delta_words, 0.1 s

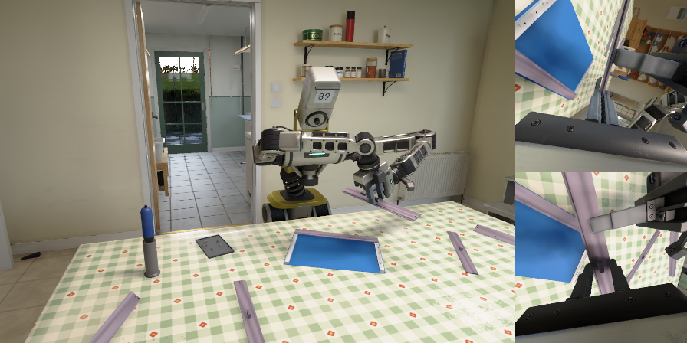R 402 355 1006, 34 92 18, 83 -38 41, 30. L 388 365 1075, -83 38 -41, -34 -92 -18, 3. Base. Camera 554, 0 25 97, 100 0 0

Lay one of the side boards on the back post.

R right 0 close 30 L close 3 B500500500
